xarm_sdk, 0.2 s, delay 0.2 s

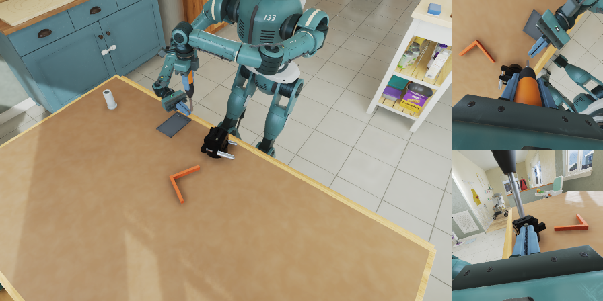R 475 -95 136, 17 99 -2, 99 -17 0, 3. L 475 -66 303, 0 0 -100, -94 -35 0, 36. Base. Camera 1122 616 1019, -50 -39 -77, -61 79 0
right.set_servo_cartesian([475.2, -95.4, 135.8, -169.5, -88.7, 69.9])
right.set_gripper_position(21)
left.set_servo_cartesian([475.2, -66.2, 303.2, 179.9, 0.0, -69.8])
left.set_gripper_position(275)
base.move(0.0, 0.0, 0.0)

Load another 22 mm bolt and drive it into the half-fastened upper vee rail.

right.set_servo_cartesian([476.3, -85.4, 138.6, -169.5, -88.5, 69.9])
right.set_gripper_position(0)
left.set_servo_cartesian([474.9, -66.2, 304.4, 180.0, 0.0, -69.8])
left.set_gripper_position(198)
base.move(0.0, -0.1, 0.0)
